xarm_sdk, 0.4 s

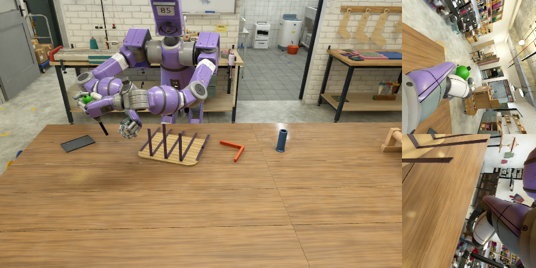R 567 -82 946, 73 -37 -57, 37 92 -11, 0, tips 17 39 106, 19 51 108, 6 45 63, -10 42 57. L 642 -197 1147, -30 -94 16, -87 34 35, 0, tips 35 -65 102, 20 -39 66, 5 -38 66, -10 -35 60. Base. Camera 1486 408 1547, -85 -15 -50, -18 98 2
right.set_servo_cartesian([566.6, -82.5, 946.4, -168.7, 54.1, 167.0])
right.set_gripper_position(0)
right.move_thumb(17.4, 38.6, 106.1)
right.move_index(19.2, 51.3, 107.8)
right.move_middle(6.1, 45.1, 63.3)
right.move_ring(-9.8, 42.3, 56.8)
left.set_servo_cartesian([641.9, -197.3, 1146.9, 65.6, -67.5, 5.1])
left.set_gripper_position(0)
left.move_thumb(34.8, -64.5, 102.5)
left.move_index(19.8, -38.7, 66.5)
left.move_middle(5.3, -37.9, 66.3)
left.move_ring(-9.7, -35.1, 60.1)
base.move(0.0, 0.0, 0.0)

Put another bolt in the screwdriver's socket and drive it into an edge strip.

right.set_servo_cartesian([557.2, -86.1, 952.6, -178.6, 53.2, 170.7])
right.move_thumb(17.5, 41.7, 104.9)
right.move_index(20.0, 47.3, 105.3)
right.move_middle(6.1, 44.3, 64.0)
left.set_servo_cartesian([641.7, -197.5, 1147.7, 66.3, -67.6, 4.5])
left.move_thumb(34.3, -65.7, 101.7)
left.move_index(20.5, -46.7, 57.4)
left.move_middle(5.0, -45.7, 60.0)
left.move_ring(-10.1, -44.0, 53.4)
base.move(-0.1, 0.2, 0.0)
